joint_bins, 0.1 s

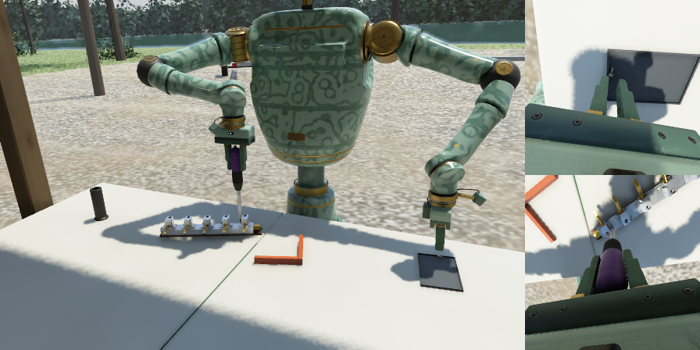R joints 82 38 -105 129 97 -94 118, 310 -130 221, 1 1 -100, 6 -100 0, 33. L joints 23 76 -71 103 71 -59 143, 259 449 48, -1 6 -100, 100 -3 -1, 14. Torso joints 432. Base. Camera 1300 437 618, -84 -41 -35, -42 91 -4

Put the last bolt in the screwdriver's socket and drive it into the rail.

128 128 128 128 128 128 128 0 127 125 128 123 126 130 127 32 128 128 128 128
